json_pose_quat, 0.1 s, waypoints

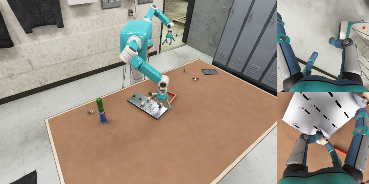R 317 -607 63, 2 3 -100, 54 84 4, 18, tips 0 -14 123, 86 0 116, 0 17 123, -89 0 115. L 315 490 91, 2 0 -100, 65 -76 1, 42, tips 0 28 124, 96 0 108, 0 -28 123, -92 0 112. Base. Camera 311 -1468 895, -15 75 -65, 98 19 0
{"right": {"position": [0.317, -0.607, 0.063], "rotation": [0.004, 0.279, 0.960, 0.019], "gripper": 0.018, "thumb": [0.000, -0.014, 0.123], "index": [0.086, 0.000, 0.116], "middle": [0.000, 0.017, 0.123], "ring": [-0.089, 0.000, 0.115]}, "left": {"position": [0.315, 0.490, 0.091], "rotation": [0.004, 0.938, 0.348, 0.007], "gripper": 0.042, "thumb": [0.000, 0.028, 0.124], "index": [0.096, 0.000, 0.108], "middle": [0.000, -0.028, 0.123], "ring": [-0.092, 0.000, 0.112]}, "base": [0.000, 0.000, 0.000]}

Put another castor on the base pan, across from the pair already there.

{"right": {"position": [0.320, -0.607, 0.055], "rotation": [0.006, 0.261, 0.965, -0.014], "gripper": 0.003, "thumb": [0.000, -0.011, 0.121], "index": [0.087, 0.000, 0.116], "middle": [0.000, 0.012, 0.121], "ring": [-0.091, 0.000, 0.113]}, "left": {"position": [0.315, 0.491, 0.092], "rotation": [0.004, 0.939, 0.343, 0.007], "ring": [-0.096, 0.000, 0.108]}}
